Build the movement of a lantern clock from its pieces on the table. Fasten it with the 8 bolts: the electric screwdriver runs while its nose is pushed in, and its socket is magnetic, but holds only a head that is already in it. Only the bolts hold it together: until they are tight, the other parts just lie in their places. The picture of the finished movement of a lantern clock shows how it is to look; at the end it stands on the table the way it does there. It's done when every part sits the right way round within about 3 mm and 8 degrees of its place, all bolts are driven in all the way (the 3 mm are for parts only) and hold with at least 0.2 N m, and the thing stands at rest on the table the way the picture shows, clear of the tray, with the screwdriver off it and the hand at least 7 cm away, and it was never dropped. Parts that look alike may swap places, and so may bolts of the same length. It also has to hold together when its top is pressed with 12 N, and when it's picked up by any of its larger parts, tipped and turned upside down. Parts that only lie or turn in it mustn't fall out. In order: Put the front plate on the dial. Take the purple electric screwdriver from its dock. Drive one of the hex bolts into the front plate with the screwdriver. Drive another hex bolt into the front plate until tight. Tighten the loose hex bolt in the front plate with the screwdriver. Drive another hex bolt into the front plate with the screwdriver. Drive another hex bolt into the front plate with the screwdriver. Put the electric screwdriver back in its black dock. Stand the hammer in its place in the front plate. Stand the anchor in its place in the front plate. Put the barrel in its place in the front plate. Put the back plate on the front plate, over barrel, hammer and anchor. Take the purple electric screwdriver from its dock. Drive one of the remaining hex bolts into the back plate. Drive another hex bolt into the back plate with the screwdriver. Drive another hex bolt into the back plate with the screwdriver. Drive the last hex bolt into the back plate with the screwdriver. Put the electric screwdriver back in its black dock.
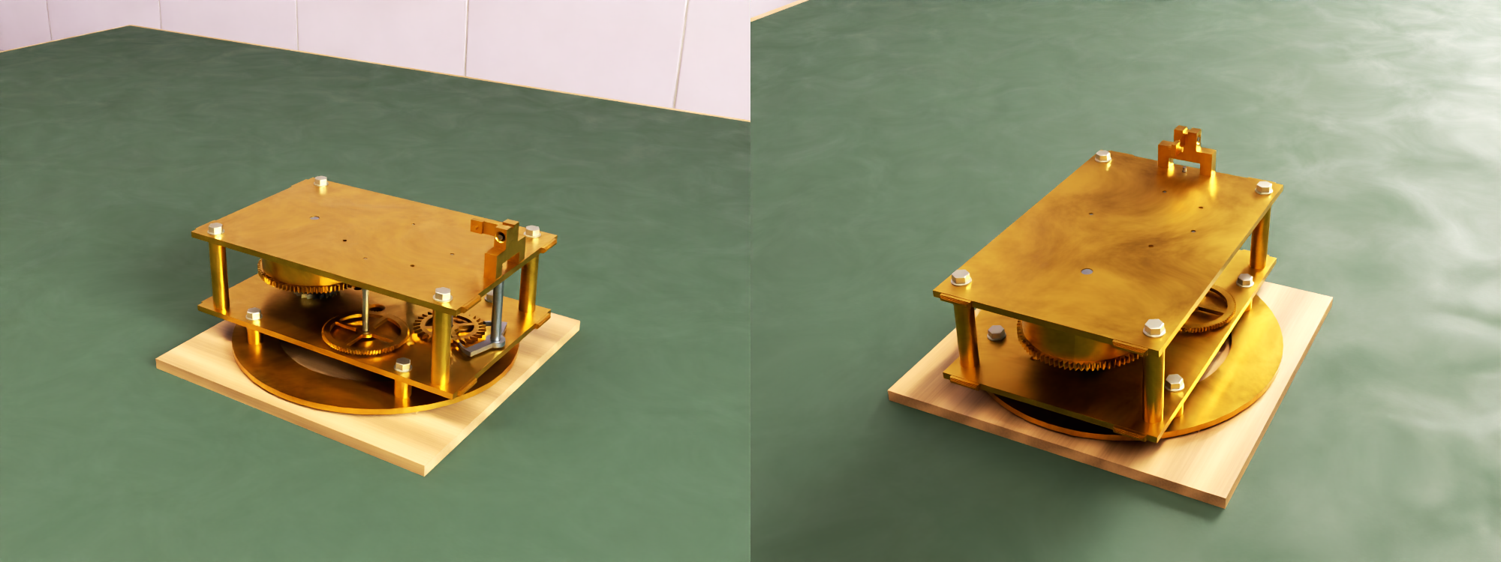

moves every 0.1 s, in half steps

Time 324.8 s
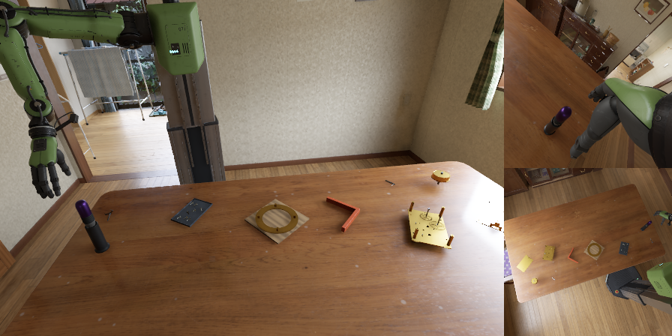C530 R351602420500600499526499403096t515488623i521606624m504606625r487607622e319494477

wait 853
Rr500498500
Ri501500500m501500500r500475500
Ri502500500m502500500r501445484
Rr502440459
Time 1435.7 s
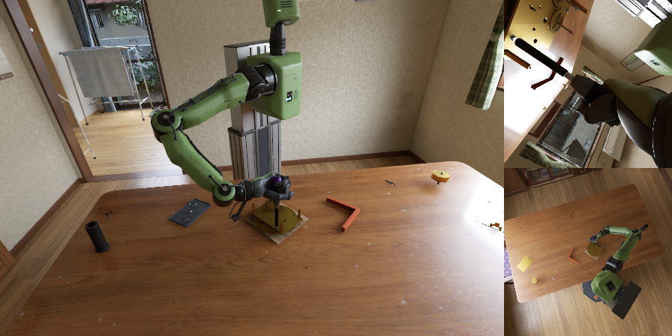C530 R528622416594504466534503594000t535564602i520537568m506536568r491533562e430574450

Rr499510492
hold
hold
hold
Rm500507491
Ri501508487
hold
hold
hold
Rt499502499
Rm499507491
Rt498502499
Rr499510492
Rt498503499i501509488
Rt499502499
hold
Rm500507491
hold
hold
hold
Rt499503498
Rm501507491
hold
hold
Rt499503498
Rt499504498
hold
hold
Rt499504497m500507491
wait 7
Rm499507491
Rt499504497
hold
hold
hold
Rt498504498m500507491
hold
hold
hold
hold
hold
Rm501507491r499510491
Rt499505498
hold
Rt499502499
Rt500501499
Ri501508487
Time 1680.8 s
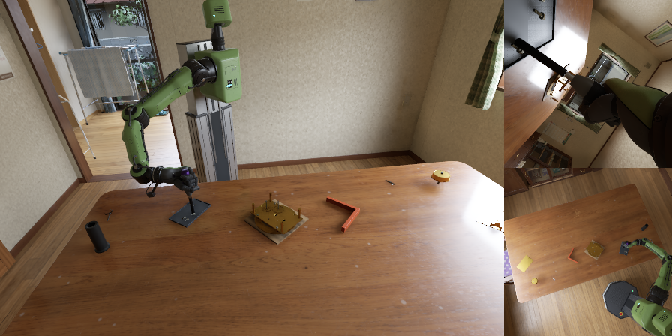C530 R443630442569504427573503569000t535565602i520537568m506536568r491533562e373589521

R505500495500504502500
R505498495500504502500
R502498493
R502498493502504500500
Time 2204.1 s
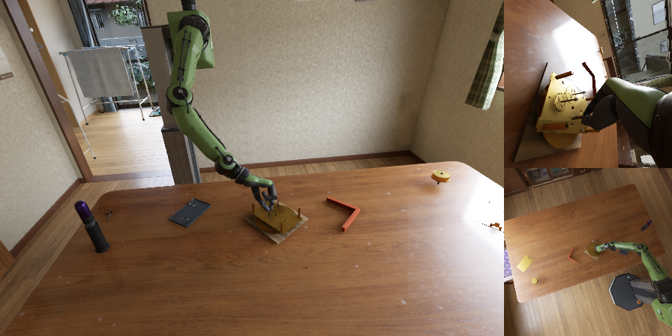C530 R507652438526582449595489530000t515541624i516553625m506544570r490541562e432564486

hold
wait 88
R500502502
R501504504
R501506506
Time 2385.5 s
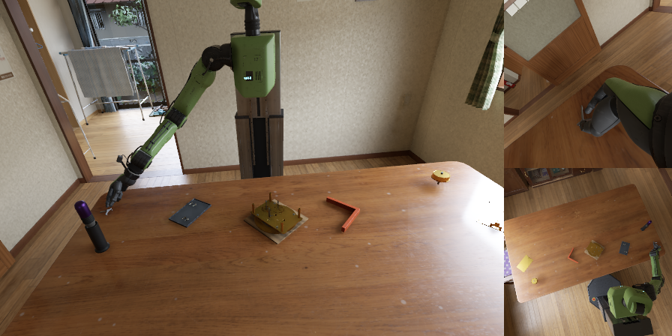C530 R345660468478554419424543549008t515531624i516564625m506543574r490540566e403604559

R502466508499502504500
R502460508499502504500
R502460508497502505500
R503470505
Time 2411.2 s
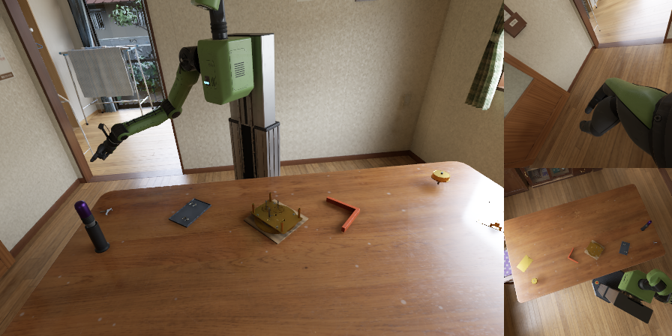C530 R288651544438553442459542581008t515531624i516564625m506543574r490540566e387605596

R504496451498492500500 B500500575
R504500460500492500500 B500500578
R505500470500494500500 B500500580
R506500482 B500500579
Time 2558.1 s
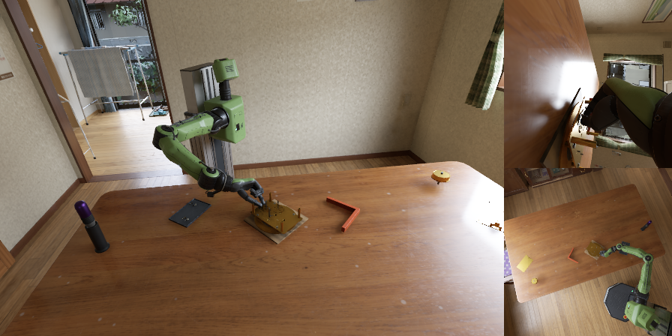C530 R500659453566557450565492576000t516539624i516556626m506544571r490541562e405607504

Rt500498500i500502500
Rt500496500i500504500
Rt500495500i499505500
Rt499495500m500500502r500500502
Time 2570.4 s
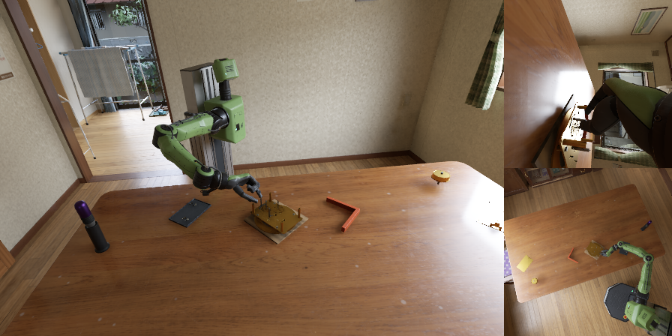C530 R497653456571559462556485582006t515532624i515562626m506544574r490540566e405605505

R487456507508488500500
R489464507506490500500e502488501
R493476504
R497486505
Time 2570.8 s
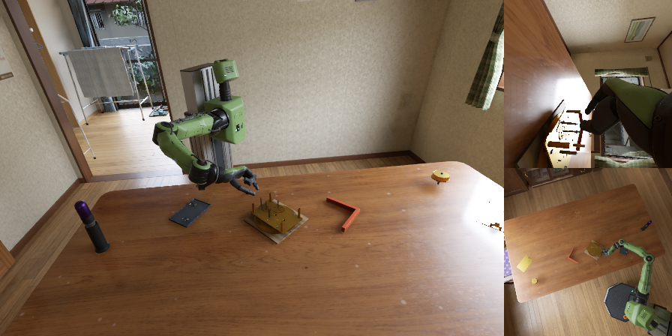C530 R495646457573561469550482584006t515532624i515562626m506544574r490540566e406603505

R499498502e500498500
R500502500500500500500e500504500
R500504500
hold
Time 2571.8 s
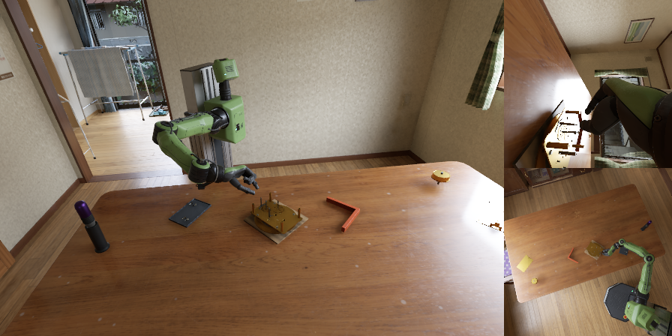C530 R494646457574561470550481584006t515532624i515562626m506544574r490540566e406602505

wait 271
R500494502
R500480502e500482500
R500464500e500464500
R500456500e500454500
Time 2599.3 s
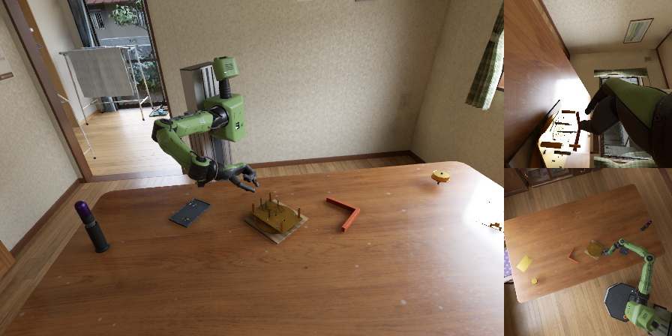C530 R494641457574561470550481584006t515532624i515562626m506544574r490540566e406599505

R500460502e500460500
R500472500
R500488500
hold
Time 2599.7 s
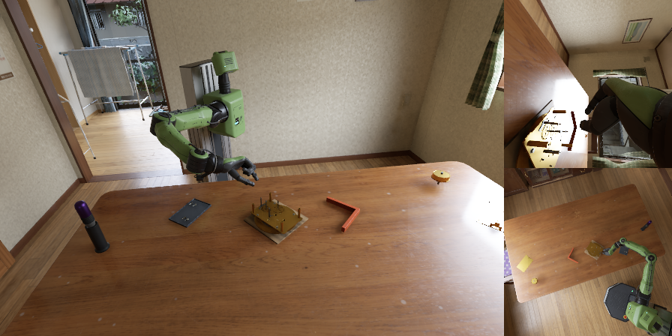C530 R494636457573561470550481584006t515532624i515562626m506544574r490540566e406593505

hold
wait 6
Rt500498500i500503500m500500501
Rt500488502i500515502m499501513
Rt500473502i502527502m498514535
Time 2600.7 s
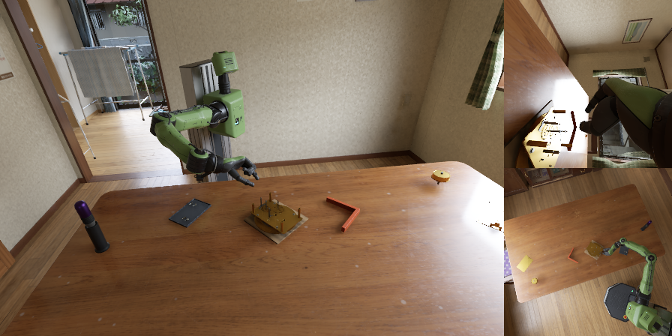C530 R494636457574561470550481584016t515526625i515570627m506544582r490540566e406593505

Rt500463499i507537499m498544547
Rt500467497i507529497m500554537
Ri506518496m502549516
Rm502527502
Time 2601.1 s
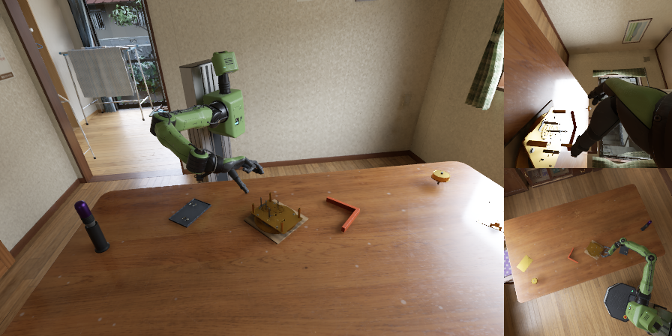C530 R494636457574561470550481584096t515489623i523604625m506600626r490540566e406593505

hold
Ri501503499
hold
hold
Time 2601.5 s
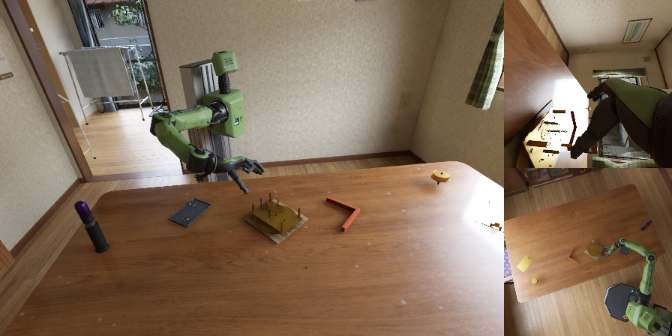C530 R494636457574561470550481584096t515488623i524604625m506606625r490540566e406593505

hold
hold
R502500501 B504500504
R508498508 B513500511
R519500516498498500500 B524500521
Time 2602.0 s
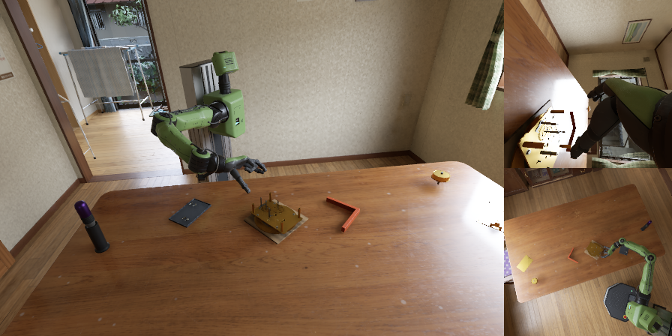C530 R498635458574560471549481585096t515488623i524604625m506606625r490540566e409593503

R529502524498496500500 B534501529
R530500527496496501500 B543501538
R526498528496496501500 B551502544
R522500528 B558503550
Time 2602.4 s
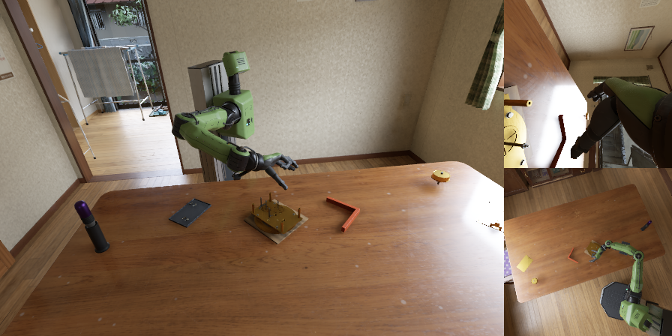C530 R535635460577560479538484591096t515488623i524604625m506606625r490540566e437591491

R519500524498498500500 B563503555
R513498519498498500500 B567503556
R506498515 B570504559
R505500513500498500500 B572504561
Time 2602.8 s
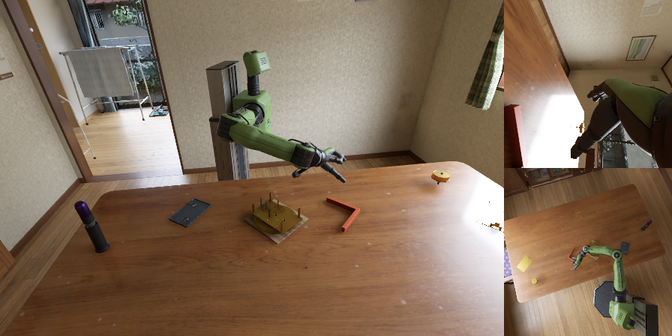C530 R587635467580560493521485597096t515488623i524604625m506606625r490540566e484590478

B571504560
B568504557
R498498499 B563504554
R496498493 B558503549
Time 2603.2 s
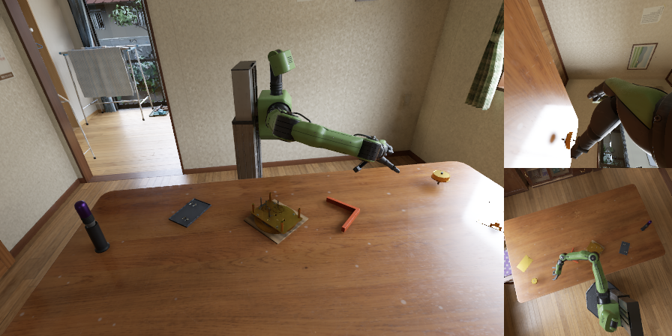C530 R637635480580560507503485599096t515488623i524604625m506606625r490540566e533590472

R497498486500502500500 B552502543
R497500480502502500500 B544502536
R494500475502502500500 B535501529
R493500473502504501500 B524501520
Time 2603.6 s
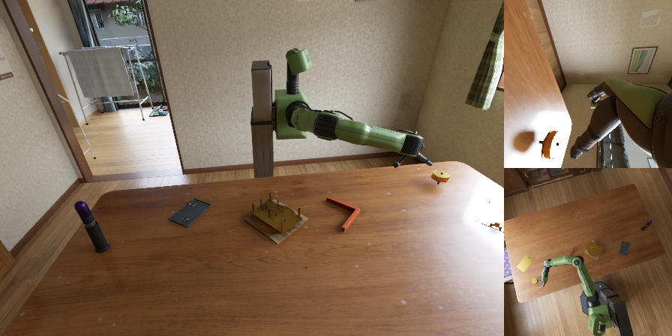C530 R669635489578560515493484598096t515488623i524604625m506606625r490540566e567591473

R492498467502504501500 B514501512
R489498464502504500500
R491500465502504500500
R493500473
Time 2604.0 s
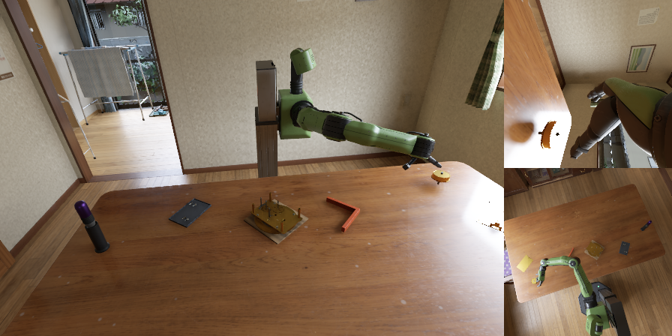C530 R673635484578560516494482598096t515488623i524604625m506606625r490540566e572593472

R497500486
R501500496
hold
hold
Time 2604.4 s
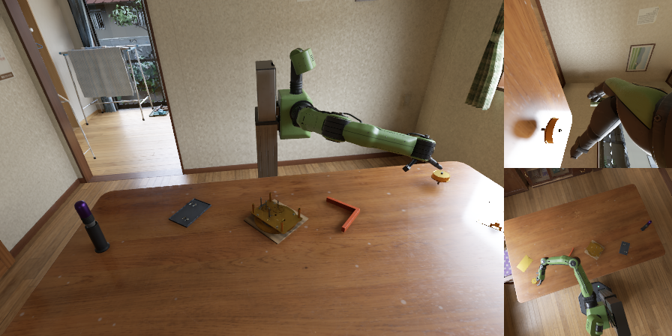C530 R673636482578560516495482598096t515488623i524604625m506606625r490540566e572593472

R500500498
hold
hold
B500500500
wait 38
Rt500507501i500497500m500496500
R502500500500502502500t500509501i500490500m500488500
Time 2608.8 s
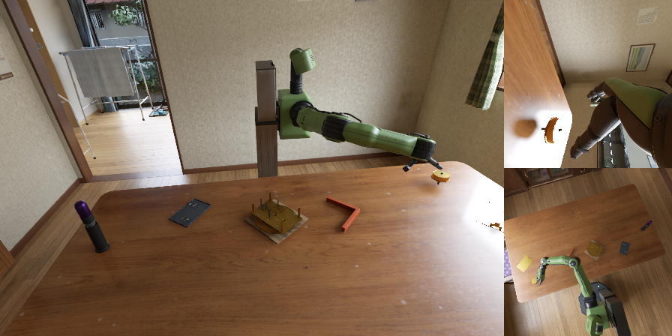C530 R673636482578560516495482598096t515489623i524603625m506606625r490540566e572593472

R503500497499504504500t500508501i500491500
R506502499501506510500t500506500i500497499m500494500
R508502498502510514500t500501500
R510500499503516520500t500507501i500498501m500496501r500500499
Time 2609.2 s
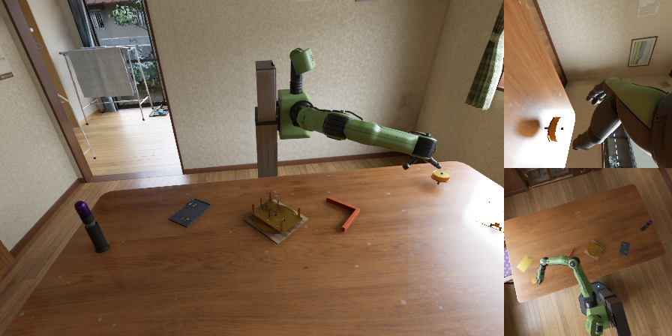C530 R673636481575565512501481598082t515499624i523596625m506596625r490540566e574591473

R512498499505520526500t500501500i500498500m500499500r501500500
R514500498505522528500
R515502496505524528500r500500501
R515502496505526526500
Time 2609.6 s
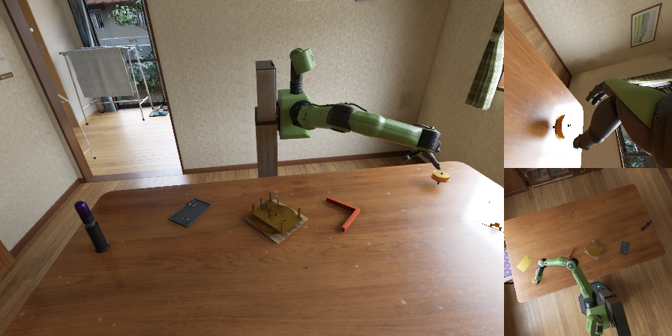C530 R675637480562578504520480596079t515500624i523594625m506594625r491540566e578584476

R516502498505526526500t500499500
R516502498505526526500
R518502497505528526500
R518502497506528523500
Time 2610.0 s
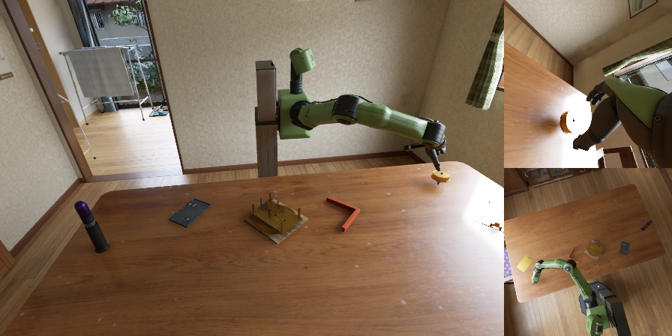C530 R678638480546589496541482589080t515499624i523594625m506594625r490540566e584578480

R518504497505528521500
R520504497505530521500
R520504499507530521500
R521506501507530519500
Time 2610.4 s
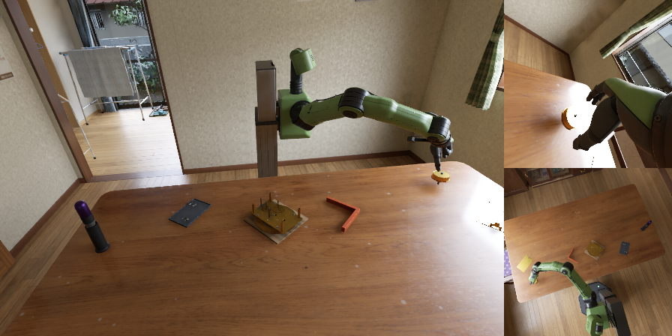C530 R681639479530595493562487577080t515499624i523594625m506595625r490540566e590574485

R522506498507532519500
R522506498506532517500
R524504498508532516500
R522506498508532515500
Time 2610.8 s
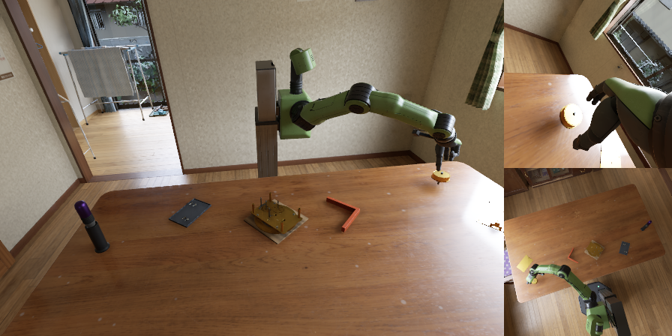C530 R685640479515599493579492560080t515499624i523594625m506595625r490540566e597572489

R524506498508532515500
R523508500507530513500
R521508501509528510500
R516508500506524509500
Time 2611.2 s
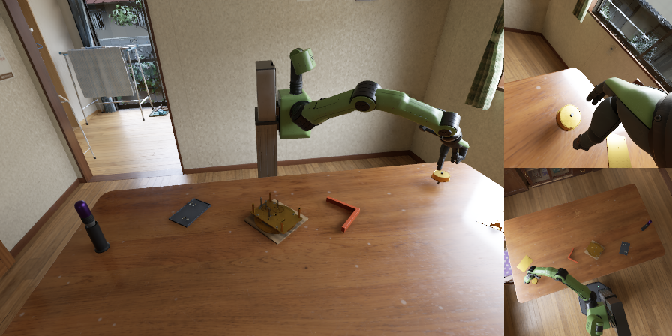C530 R689642479505600497591497541080t515499624i523594625m506595625r490540566e603572493

R515506500506518507500
R510504499503512503500
R506500500502508501500
R502500500
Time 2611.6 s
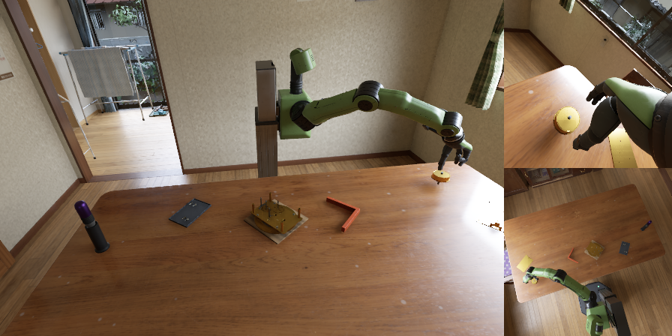C530 R691642479501600499595499531080t515499624i523594625m506594625r490540566e606573495

hold
hold
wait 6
R500506500
R500516500e500516500
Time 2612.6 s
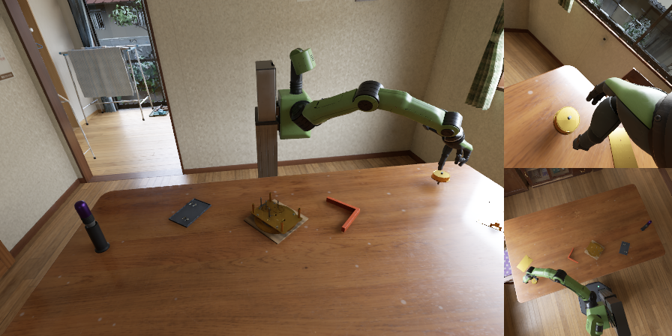C530 R691643479501600499595499531080t515499624i523594625m506595625r490540566e606573495

R500520500
R502512500
hold
R500500502500500500500
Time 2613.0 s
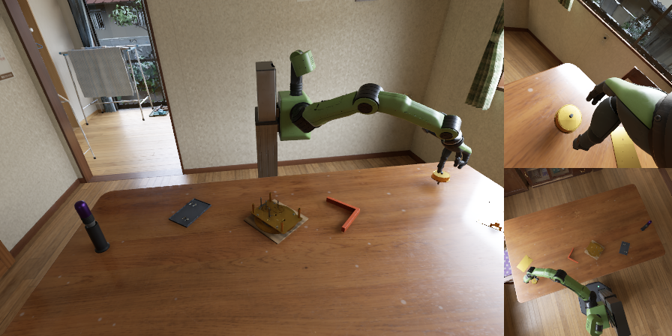C530 R691646479501600499595500531080t515499624i523594625m506595625r490540566e606575495

hold
hold
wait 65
R500502502
R500504506
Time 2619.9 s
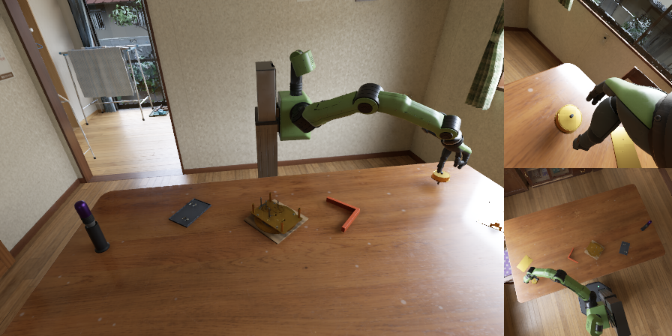C530 R691646479501600499595500530080t515499624i523594625m506595625r490540566e606575495

R500512515500498500500
R497518521500496498500
R496526524
R497530521500500498500
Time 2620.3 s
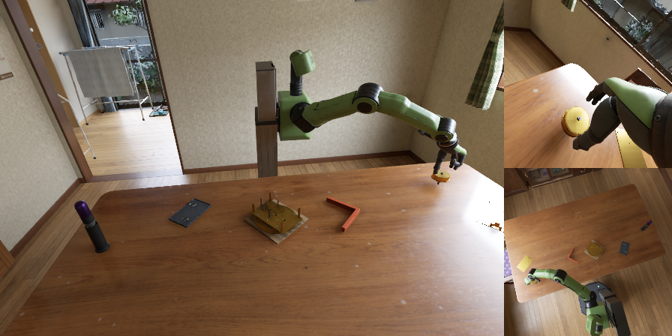C530 R691650484502600499595499532080t515499624i523594625m506594625r490540566e606575495

R500530515500502500500
R500528508500504500500
R500524502500504500500
R500520500500504500500
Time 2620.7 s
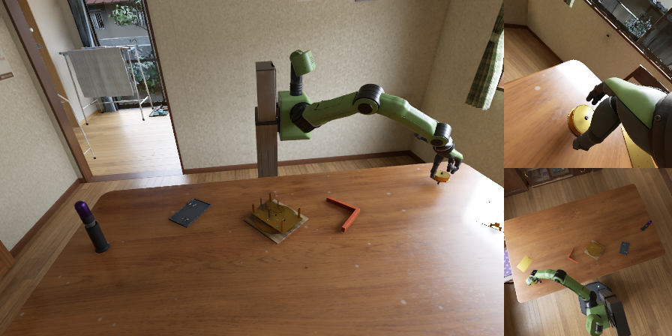C530 R691656485501600498596499529080t515499624i523594625m506594625r490540566e607576495

R500514500500504500500
R500510500
R500506500
hold
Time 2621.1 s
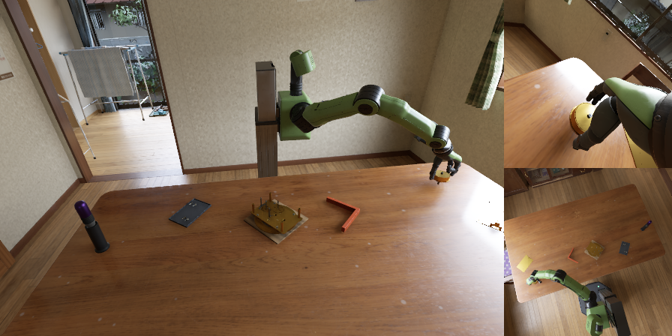C530 R690658485501600498596499528080t515499624i523594625m506594625r490540566e607577495

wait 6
Rt500503500i500497500m500497500
Rt500505500i500495500m500495500
Rt500505500i500495500m500495500
Ri500498500m500498500
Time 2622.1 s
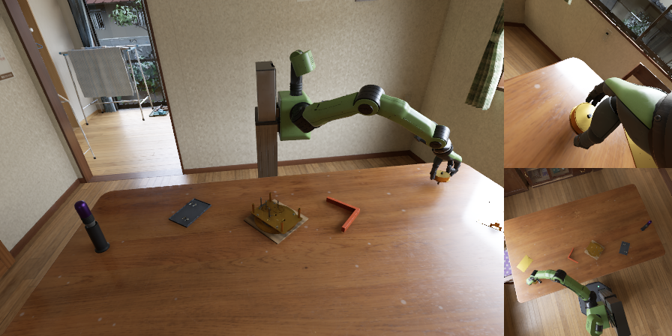C530 R691658485501600498596499528071t515504624i523589625m506590625r490540566e607577495

Rt500516500i500492500m500493499r500500498
Rt501527498i499487500m500487499r500500497
Rt501527497i499486500m500486499r500500497
Rt500497500i500499500m500499501r500500501
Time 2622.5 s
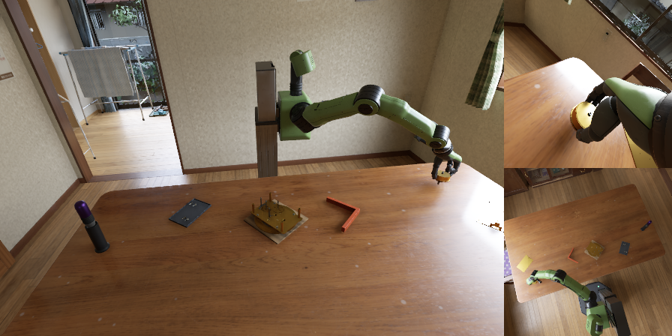C530 R690658485501600498596499528055t515514625i523584626m506584625r490540564e607577495

Rt500501500i500498500m500498501
Rt501520496i500489499m500490498r500500501
Rt503540489i499481497m500481495r500500497
Rt504547484i498476496m500477494
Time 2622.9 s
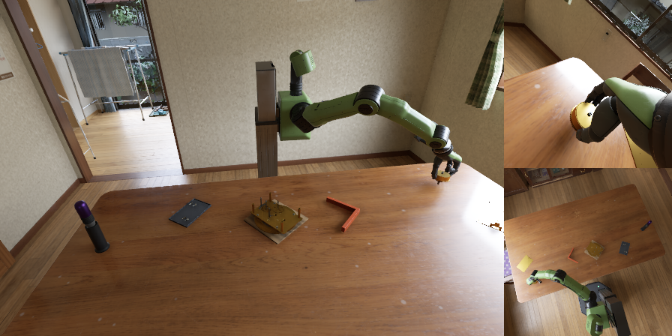C530 R690658485501600498596499528053t515514624i524582625m506583625r490540564e607577495

Rm500478494r500500497
Rt504547483i498475495m500476493r500500497
hold
Rr500501497
Rr500501497
